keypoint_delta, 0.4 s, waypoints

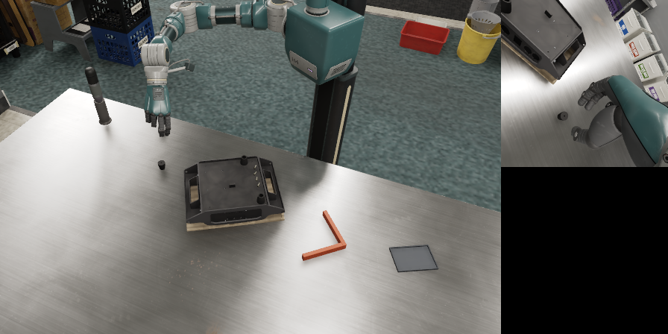R -272 858 1029, -13 99 2, 20 4 -98, 36, tips 15 21 124, 24 72 125, 7 72 125, -10 40 66, -21 39 60. Base. Camera 1010, 0 71 70, 100 -1 0

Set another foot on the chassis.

R489506476509500514474499503t500500500r500500499l500500500 B500500500
